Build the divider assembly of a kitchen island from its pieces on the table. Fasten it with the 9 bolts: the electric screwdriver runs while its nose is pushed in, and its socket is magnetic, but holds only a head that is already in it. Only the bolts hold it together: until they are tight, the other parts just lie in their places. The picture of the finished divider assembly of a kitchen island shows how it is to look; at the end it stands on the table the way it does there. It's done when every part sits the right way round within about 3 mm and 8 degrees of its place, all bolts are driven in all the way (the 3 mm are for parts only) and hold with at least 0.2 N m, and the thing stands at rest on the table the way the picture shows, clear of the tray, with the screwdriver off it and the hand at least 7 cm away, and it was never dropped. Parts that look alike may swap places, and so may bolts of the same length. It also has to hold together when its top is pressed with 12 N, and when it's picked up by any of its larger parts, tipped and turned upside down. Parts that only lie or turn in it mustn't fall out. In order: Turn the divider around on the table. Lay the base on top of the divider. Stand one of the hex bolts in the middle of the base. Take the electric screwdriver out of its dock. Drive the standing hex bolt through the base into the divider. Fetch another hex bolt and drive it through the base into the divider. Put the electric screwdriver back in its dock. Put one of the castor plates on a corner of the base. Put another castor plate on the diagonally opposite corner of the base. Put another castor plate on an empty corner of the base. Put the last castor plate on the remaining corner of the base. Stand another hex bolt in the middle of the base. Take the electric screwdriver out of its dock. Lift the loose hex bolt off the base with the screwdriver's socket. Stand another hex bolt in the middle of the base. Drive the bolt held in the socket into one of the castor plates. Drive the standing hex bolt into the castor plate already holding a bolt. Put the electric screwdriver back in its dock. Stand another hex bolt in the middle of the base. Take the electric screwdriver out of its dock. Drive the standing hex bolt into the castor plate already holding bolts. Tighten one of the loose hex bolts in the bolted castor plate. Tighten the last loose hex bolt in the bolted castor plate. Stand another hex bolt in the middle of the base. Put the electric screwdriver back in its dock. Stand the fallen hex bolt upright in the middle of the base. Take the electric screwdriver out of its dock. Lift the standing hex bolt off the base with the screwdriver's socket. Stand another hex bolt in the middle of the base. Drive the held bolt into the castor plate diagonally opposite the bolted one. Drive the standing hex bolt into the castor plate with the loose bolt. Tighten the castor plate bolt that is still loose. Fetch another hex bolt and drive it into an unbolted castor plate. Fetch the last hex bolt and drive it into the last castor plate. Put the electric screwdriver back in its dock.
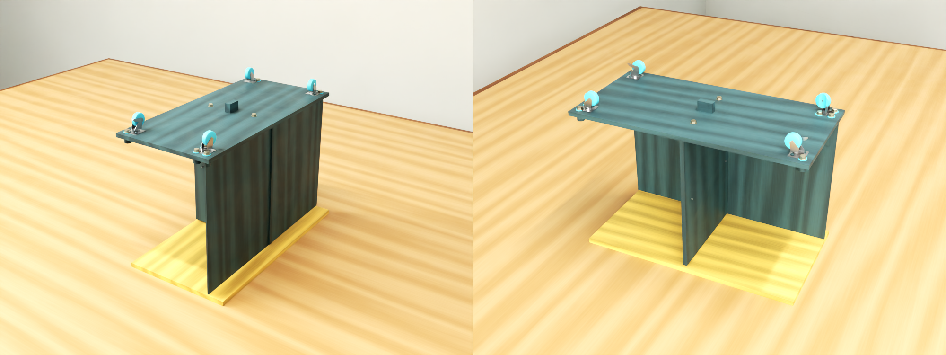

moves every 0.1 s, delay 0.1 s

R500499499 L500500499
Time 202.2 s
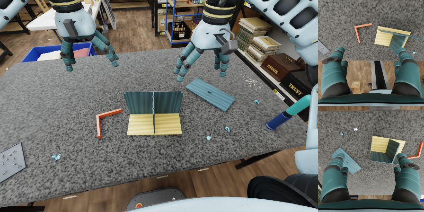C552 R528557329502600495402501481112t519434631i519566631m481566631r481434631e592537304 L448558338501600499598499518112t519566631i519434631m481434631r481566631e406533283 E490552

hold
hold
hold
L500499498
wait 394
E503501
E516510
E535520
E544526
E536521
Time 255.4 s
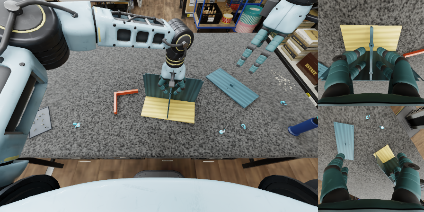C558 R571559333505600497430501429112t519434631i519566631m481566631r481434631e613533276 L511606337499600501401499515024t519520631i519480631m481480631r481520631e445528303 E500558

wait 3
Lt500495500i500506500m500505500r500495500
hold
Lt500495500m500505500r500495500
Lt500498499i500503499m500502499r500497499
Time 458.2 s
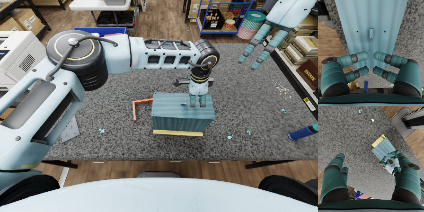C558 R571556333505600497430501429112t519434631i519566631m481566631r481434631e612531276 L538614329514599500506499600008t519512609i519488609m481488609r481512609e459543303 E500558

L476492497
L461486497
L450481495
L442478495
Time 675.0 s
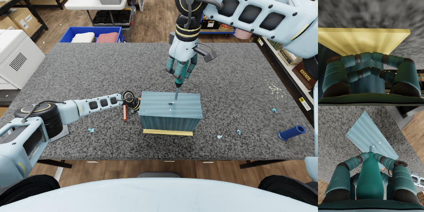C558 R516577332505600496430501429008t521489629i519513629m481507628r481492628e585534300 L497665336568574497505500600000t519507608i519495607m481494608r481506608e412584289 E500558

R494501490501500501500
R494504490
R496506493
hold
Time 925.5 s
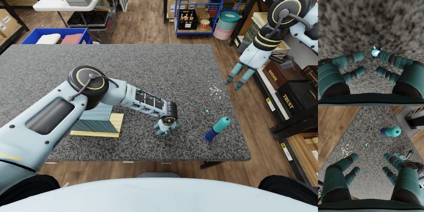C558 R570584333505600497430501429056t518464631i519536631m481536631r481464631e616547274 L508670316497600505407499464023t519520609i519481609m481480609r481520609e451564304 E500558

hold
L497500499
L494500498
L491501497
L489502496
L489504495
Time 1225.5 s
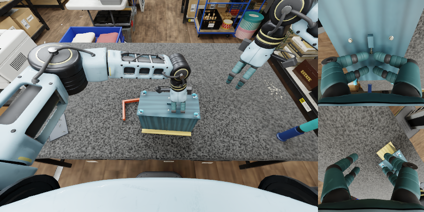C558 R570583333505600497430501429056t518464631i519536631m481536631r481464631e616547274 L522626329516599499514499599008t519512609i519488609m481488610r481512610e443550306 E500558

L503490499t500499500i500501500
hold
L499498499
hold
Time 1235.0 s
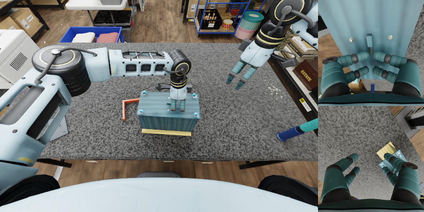C558 R570583333505600497430501429056t518464631i519536631m481536631r481464631e616547274 L522625328515598491518506598006t519511610i519489609m481489609r481511610e444552306 E500558

Lt500495500i500505500m500505500r500495500
Lt500499499i500501499m500501499r500499499
Lt500498498i500503498m500503498r500497498
Lt500498498m500503498r500497498
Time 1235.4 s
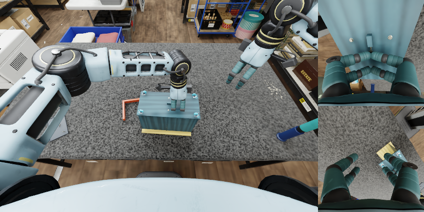C558 R570583333505600497430501429056t518464631i519536631m481536631r481464631e616547274 L522625328515598491518506598000t519507609i519493609m481493610r481507610e444552306 E500558

hold
hold
hold
hold
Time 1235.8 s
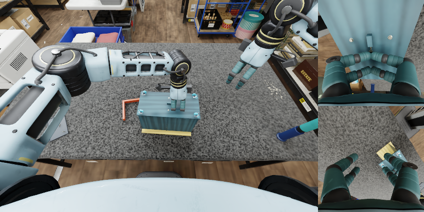C558 R570583333505600497430501429056t518464631i519536631m481536631r481464631e616547274 L522625329515598491518506598000t519507609i519493609m481494609r481506609e444552306 E500558

hold
hold
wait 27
Lt500497498i500505497m500505497r500495497
Lt500496498i500506496m500506496r500494496
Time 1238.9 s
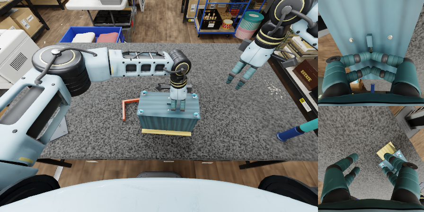C558 R570583333505600497430501429056t518464631i519536631m481536631r481464631e616547274 L522625328515598491518506598000t519506609i519493609m481494609r481506609e444552306 E500558

L499499498
L499498498t500496497
L499496498i500506496
L499494499t500498499i500504498m500504497r500496497
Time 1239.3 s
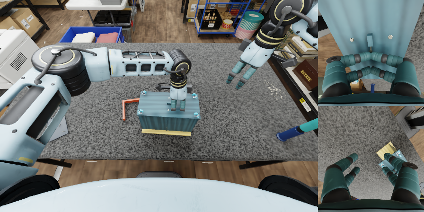C558 R570583333505600497430501429056t518464631i519536631m481536631r481464631e616547274 L522625328515598491518506598000t519506608i519494608m481494609r481506609e444551306 E500558

L501491498t500498499
L505488497t500497498i500504497m500505496r500495496
L510487496i500505497
L516487495i500506496m500506496r500494496
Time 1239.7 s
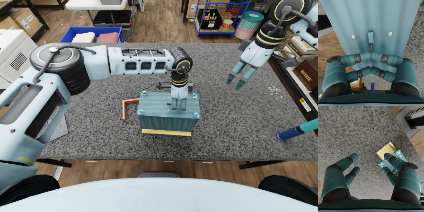C558 R570583333505600497430501429056t518464631i519536631m481536631r481464631e616547274 L523622328515598491517506598000t519506609i519494609m481494609r481506609e444550306 E500558

L515490496
hold
L504497498
hold
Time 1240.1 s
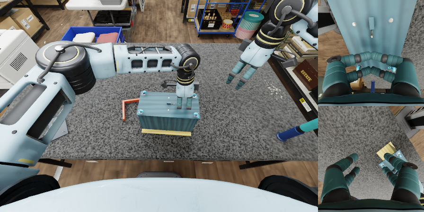C558 R570583333505600497430501429056t518464631i519536631m481536631r481464631e616547274 L527619327515598491518506598000t519506608i519494608m481494609r481506609e448549306 E500558

hold
L499499498
hold
hold
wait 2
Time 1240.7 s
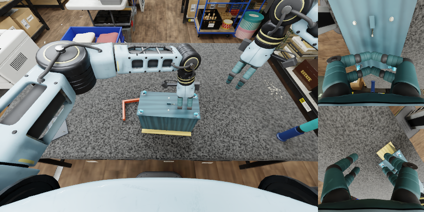C558 R570583333505600497430501429056t518464631i519536631m481536631r481464631e616547274 L528619327515598491518506598000t519506608i519494608m481494609r481506609e448549306 E500558

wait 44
L498500499501500500500
L495504499503500499500t500499498i500503497m500503497r500497497
L491508500505500499500t500503500i500498500m500498499r500502499
L488510501506500499500t500506500i500494500m500494500r500506500
L488510501505500499500t500505501i500494501
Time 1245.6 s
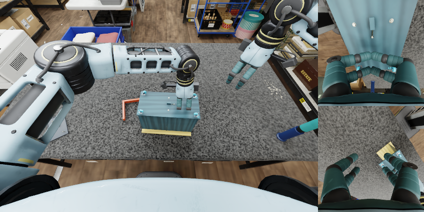C558 R570583333505600497430501429056t518464631i519536631m481536631r481464631e616547274 L527620327516599494518504598000t519507608i519494608m481494609r481506609e447549306 E500558

L491507500
hold
L497501499501500500500t500501500r500501500
hold
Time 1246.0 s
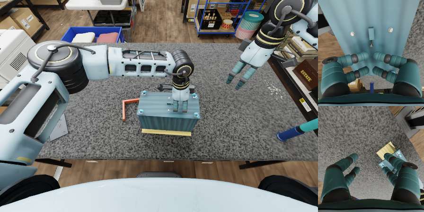C558 R570583333505600497430501429056t518464631i519536631m481536631r481464631e616547274 L524623328517599498518499598007t519511609i519488609m481489609r481511609e444549306 E500558

L499499499
hold
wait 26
L498500499496501501500
L497502499490503502500
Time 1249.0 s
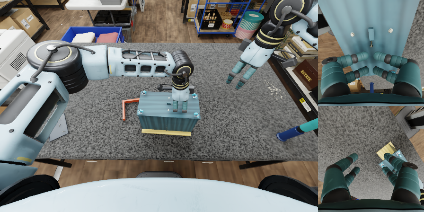C558 R570583333505600497430501429056t518464631i519536631m481536631r481464631e616547274 L524623328516599498518499598008t519512609i519488609m481488609r481512609e443549306 E500558

L496503499485505503500
L496504499482507504500
L496504499481507504500
L496504498481507504500
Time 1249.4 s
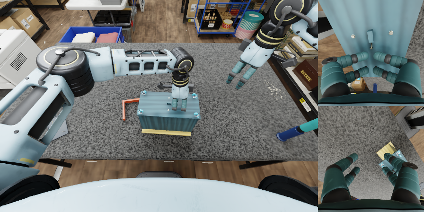C558 R570583333505600497430501429056t518464631i519536631m481536631r481464631e616547274 L523624327513598484522513597008t519512609i519488609m481488609r481512609e447552306 E500558

L497503498485506502500
hold
hold
hold
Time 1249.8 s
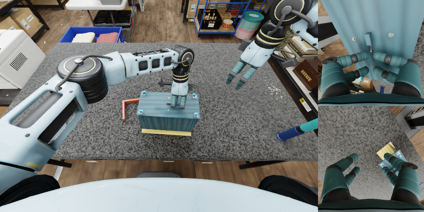C558 R570583333505600497430501429056t518464631i519536631m481536631r481464631e616547274 L522625326508594466527530591008t519512609i519488609m481488609r481512609e454556304 E500558

hold
hold
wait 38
L498499498
L498498498
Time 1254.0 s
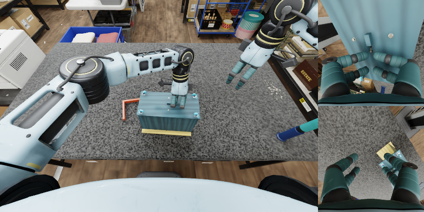C558 R570583333505600497430501429056t518464631i519536631m481536631r481464631e616547274 L522625326508594466528531591008t519512609i519488609m481488609r481512609e455557304 E500558

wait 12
L498500499
hold
hold
hold
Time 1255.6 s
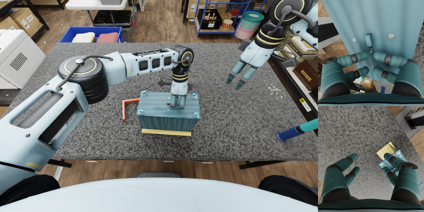C558 R570583333505600497430501429056t518464631i519536631m481536631r481464631e616547274 L522625326508594466528531591008t519512609i519488609m481488609r481512609e454556304 E500558

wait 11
L499499499
hold
hold
L499500499
hold
L499500499
hold
hold
hold
hold
hold
hold
hold
hold
L499499498
hold
hold
hold
L499499499
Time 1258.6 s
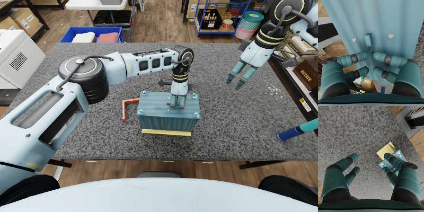C558 R570583333505600497430501429056t518464631i519536631m481536631r481464631e616547274 L522625326508594466528531591008t519512609i519488609m481488609r481512609e454557304 E500558

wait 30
Lt500495500i500505500m500505500r500495500
hold
Lt500495500i500505500
Lt500495500i500505500m500505500r500495500
Lt500499499i500502499m500502499r500498499
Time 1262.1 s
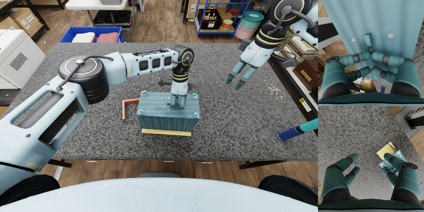C558 R570583333505600497430501429056t518464631i519536631m481536631r481464631e616547274 L522625326508594466528531591000t519508609i519492609m481492609r481508609e454557304 E500558

Lt500498499i500503498m500503498r500497498
Li500503498m500503498r500497498
Lt500498499i500503498
hold
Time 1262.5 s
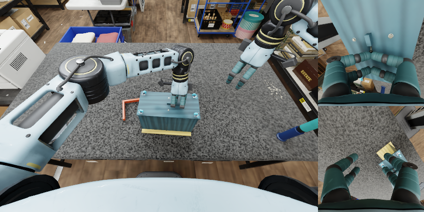C558 R570583333505600497430501429056t518464631i519536631m481536631r481464631e616547274 L522625326508594466528531591000t519506609i519493609m481494609r481506609e454557304 E500558

hold
hold
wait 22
Lt500497498i500505497m500505497r500495497
Lt500496497i500506496m500506496r500494496
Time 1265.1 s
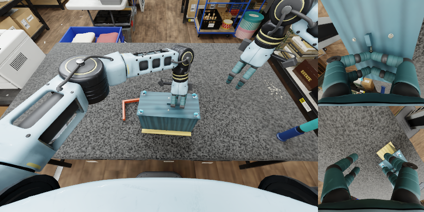C558 R570583333505600497430501429056t518464631i519536631m481536631r481464631e616547274 L522625326508594466528531591000t519506609i519494609m481494609r481506609e454557304 E500558

hold
L499498499t500497498i500504497m500504497r500496497
L499496499
L499494499
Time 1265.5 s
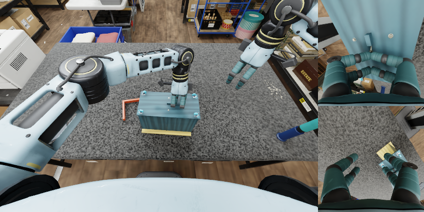C558 R570583333505600497430501429056t518464631i519536631m481536631r481464631e616547274 L522624326508594466528531591000t519506608i519494609m481494609r481506609e454556304 E500558

L500491498i500505497m500505497r500495497
L503488498t500497498i500505496m500505496r500495496
L508486496t500496498i500506496m500506496r500494496
L514486495
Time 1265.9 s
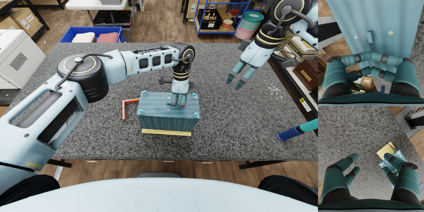C558 R570583333505600497430501429056t518464631i519536631m481536631r481464631e616547274 L522622326508594466528531591000t519506608i519494609m481494609r481506609e455555304 E500558

L515489494
L511493496
L505496497
L501498498500500500500
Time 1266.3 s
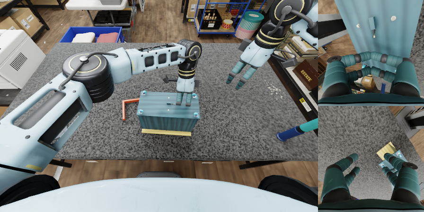C558 R570583333505600497430501429056t518464631i519536631m481536631r481464631e616547274 L527619325508594466528531591000t519505609i519494609m481494609r481506609e458554304 E500558

hold
hold
hold
hold
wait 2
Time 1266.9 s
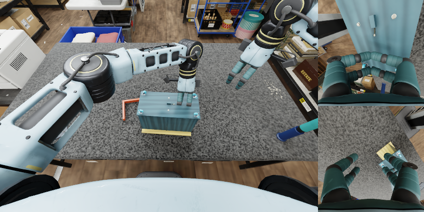C558 R570583333505600497430501429056t518464631i519536631m481536631r481464631e616547274 L527618325508594466528531591000t519505609i519494609m481494609r481506609e459554303 E500558

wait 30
L498500499502499500500
L494504500511498497500t500499498i500503497m500503497r500497497
L489509501520496495500t500504499i500497499m500497499r500503499
L486511501525496493500t500506500i500494500m500494500r500506500
L486510499524496494500
